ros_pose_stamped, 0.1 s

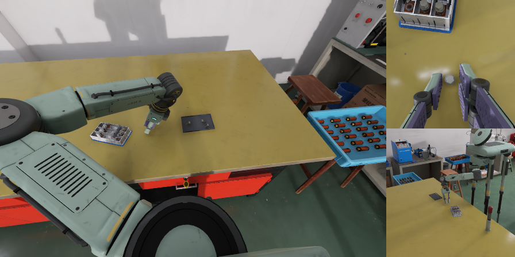R 676 138 34, 9 47 -88, 98 -20 -1, 22. Base. Camera 232 -9 546, 63 -7 -77, -11 -99 0
pose: {position: {x: 0.6763, y: 0.1376, z: 0.0340}, orientation: {x: -0.752, y: -0.611, z: -0.188, w: 0.157}}
gripper: {position: 0.0219}
base: {forward: 0.0000, left: 0.0000, turn_left: 0.000}

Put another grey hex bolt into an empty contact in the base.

pose: {position: {x: 0.6774, y: 0.1385, z: 0.0340}, orientation: {x: -0.742, y: -0.649, z: -0.127, w: 0.110}}
